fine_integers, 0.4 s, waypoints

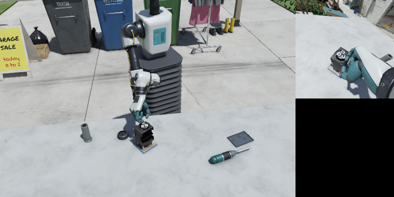R 560 -306 894, 32 19 -93, 50 -86 0, 10, tips 18 29 106, 18 65 108, 6 43 74, -10 40 66, -21 39 60. Base. Camera 1513 -625 1750, -77 28 -58, 38 92 -6
55990,-30608,89387,-28862,-7774,-5563,968,1779,2943,10628,1765,6479,10795,646,4343,7402,-990,4040,6587,-2117,3934,5953,0,0,0

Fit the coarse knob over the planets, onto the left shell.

55833,-31776,92792,-29172,-7416,-5005,1045,1777,2898,10628,1768,6450,10783,643,4345,7413,-992,4040,6562,-2145,3983,5894,7,0,3
